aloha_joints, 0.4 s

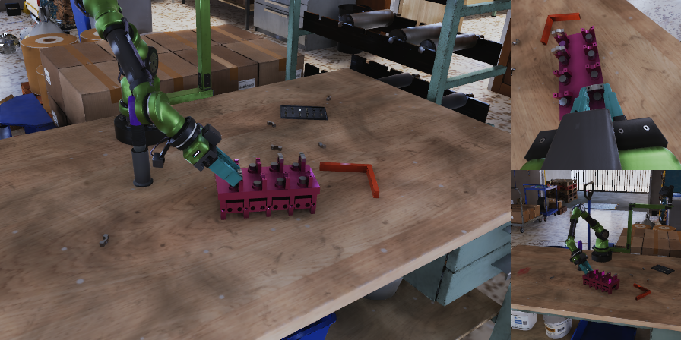R joints 45 41 37 99 19 51 -118, 490 4 105, 30 64 -71, 91 -42 1, 30. Camera 1270 -463 631, -72 49 -49, 55 84 2
[0.779, 0.712, 0.639, 1.719, 0.324, 0.888, -2.067, 0.32]

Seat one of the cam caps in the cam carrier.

[0.778, 0.722, 0.637, 1.719, 0.323, 0.884, -2.068, 0.28]
